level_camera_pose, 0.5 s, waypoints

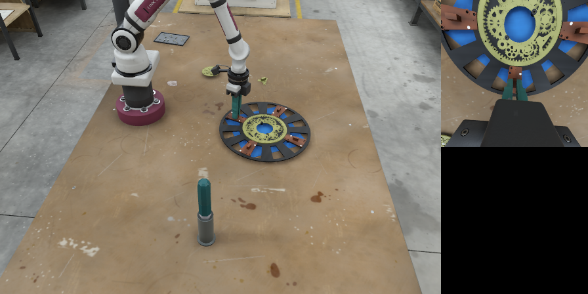R 57 777 982, -1 100 -1, -53 -1 -85, 7. Camera 1563, 0 69 72, 100 0 0
R514694496499600499447499415007

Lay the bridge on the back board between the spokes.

R514694496499600500448500415017
